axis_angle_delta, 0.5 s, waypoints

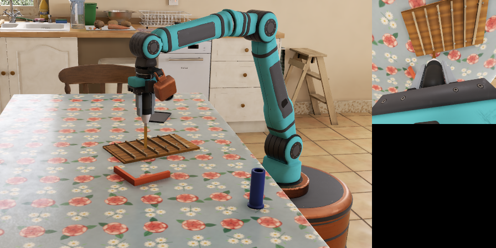R 839 -21 930, -1 0 -100, -99 14 1, 36. Base. Camera 1828 1266 1395, -64 -70 -30, -74 67 3

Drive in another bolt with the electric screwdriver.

position: 0.2 -1.2 -0.6; rotation: -0.15 -0.03 -0.99 0.1; gripper: 2.6
base: 0.0 0.0 0.0
